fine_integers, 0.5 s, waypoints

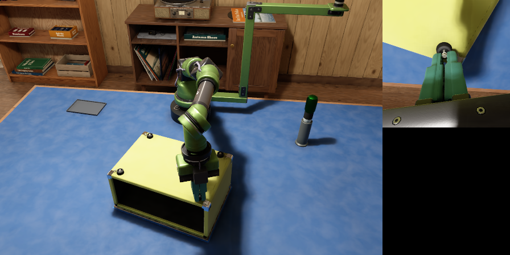R 588 104 172, 5 5 -100, -31 95 4, 6. Camera 1140 166 814, -78 -11 -61, -13 99 -1
58781,10415,17247,-4887,30458,702,598

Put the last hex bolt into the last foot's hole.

58779,10410,17071,-4889,30459,689,2098
